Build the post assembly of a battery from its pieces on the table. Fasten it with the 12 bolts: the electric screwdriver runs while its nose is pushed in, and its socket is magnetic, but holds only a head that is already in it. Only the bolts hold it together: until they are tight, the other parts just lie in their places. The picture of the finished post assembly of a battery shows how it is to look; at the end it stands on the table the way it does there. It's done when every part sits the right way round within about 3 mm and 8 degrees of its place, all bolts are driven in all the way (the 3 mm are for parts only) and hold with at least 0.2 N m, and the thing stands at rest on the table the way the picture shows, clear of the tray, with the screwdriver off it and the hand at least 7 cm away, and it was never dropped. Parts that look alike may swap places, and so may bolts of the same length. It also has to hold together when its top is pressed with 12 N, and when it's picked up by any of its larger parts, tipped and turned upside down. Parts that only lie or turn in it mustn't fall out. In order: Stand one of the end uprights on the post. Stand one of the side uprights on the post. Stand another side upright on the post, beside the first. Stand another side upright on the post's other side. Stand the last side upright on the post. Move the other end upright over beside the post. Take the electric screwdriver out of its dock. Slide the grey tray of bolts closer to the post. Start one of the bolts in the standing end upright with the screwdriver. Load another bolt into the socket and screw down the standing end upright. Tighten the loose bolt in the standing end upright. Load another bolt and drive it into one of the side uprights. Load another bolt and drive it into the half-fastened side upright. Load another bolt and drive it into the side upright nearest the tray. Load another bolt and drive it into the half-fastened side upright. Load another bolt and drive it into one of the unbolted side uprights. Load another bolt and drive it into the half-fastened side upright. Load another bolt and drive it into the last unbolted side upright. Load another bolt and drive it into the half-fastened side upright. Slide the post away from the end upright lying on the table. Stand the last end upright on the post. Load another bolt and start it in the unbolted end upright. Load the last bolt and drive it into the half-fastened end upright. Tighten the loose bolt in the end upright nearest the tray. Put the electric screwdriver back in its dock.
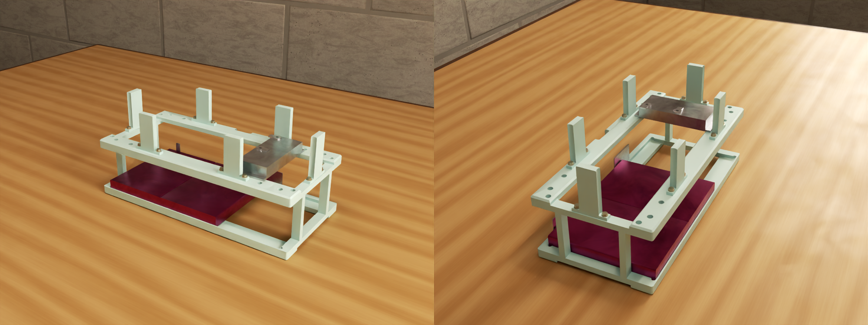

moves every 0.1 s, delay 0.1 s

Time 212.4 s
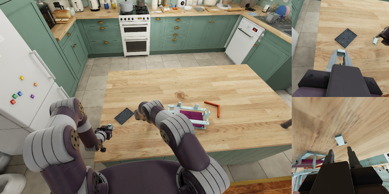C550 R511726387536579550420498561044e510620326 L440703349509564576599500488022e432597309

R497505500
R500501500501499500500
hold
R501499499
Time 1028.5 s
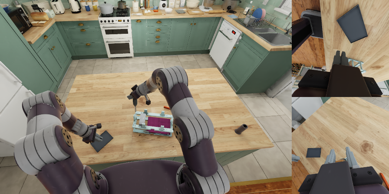C550 R476667392444574537556502583035e524574326 L427707327533594504490499600006e419587307

R534477521503513508500
R539481516502514507500
R545484508501514507500
R549490498499514505500
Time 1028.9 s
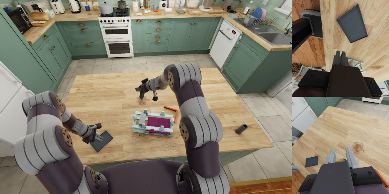C550 R491658401444566550571507570035e533570325 L427708327533594504490500600006e419587307

R551496490498513503500
R550499487498513502500
R549500487498513501500
R550500487498513500500
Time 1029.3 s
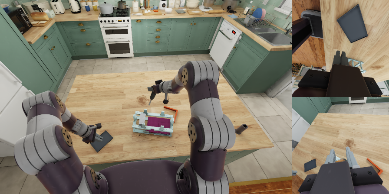C550 R513656398452564559583512555035e543565321 L427707327533594504490500600006e418587307

R550500486499513500500
R551500486500513499500
R552500486499513498500
R551499486499514498500e518493493
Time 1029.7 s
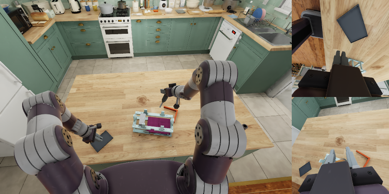C550 R535657393464565567592512538035e551561316 L427707327533594504490500600006e418587307

R552500486500515498500
R552501486500515497500
R551501484499515497500
R549502482498515497500
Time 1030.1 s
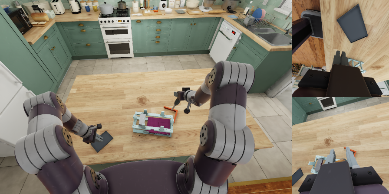C550 R557658387482566573598509517035e559560312 L427709327533594504491500600006e418588307

R548504479498515497500
R547507475497516497500
R546508474496517497500
R545509473495517498500
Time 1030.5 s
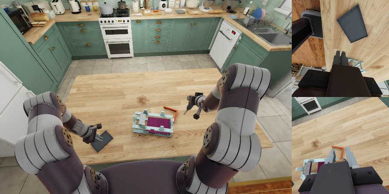C550 R578661378501569573600505494035e565559308 L427709327533594504490500600006e418588308

R545508473495517499500
R546509472495518499500
R547508472496519499500
R546508471496519500500
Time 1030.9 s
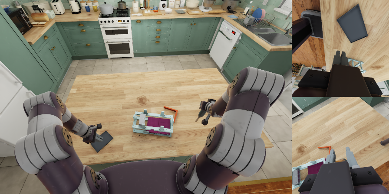C550 R598665367520573565595502468035e571560304 L427709327533594504490500600006e418588308

R544507471496519500500
R541506473496519501500
R535506476497517501500
R525504483498512500500
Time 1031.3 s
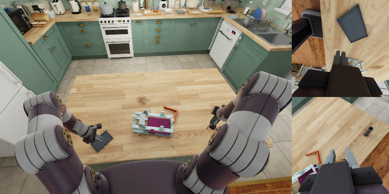C550 R617669356536576554583500444035e577562302 L427709327533594504490499600006e418588308

R514502489499508500500
R506499495
hold
R499498499
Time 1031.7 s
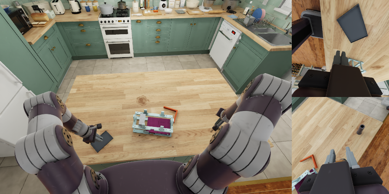C550 R623670352541577549577500436035e580563301 L427709327533594504490500600006e418588308

hold
hold
B500495500
B500484500
B500472500
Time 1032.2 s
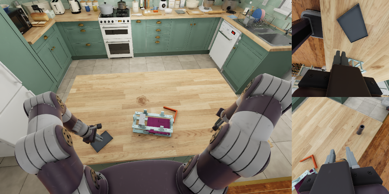C550 R624669353542577549577499436035e582563301 L428709327534594504490500600006e420588308

B500460500
B500450500
B500443500
B500439499
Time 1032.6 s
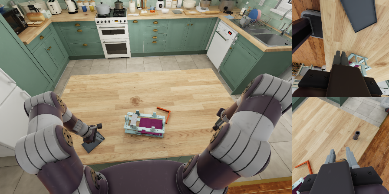C550 R623670353541577549577500436035e578563301 L427709327533594504491500600006e416588308

B500436499
B500438500
B500442500
B500449500
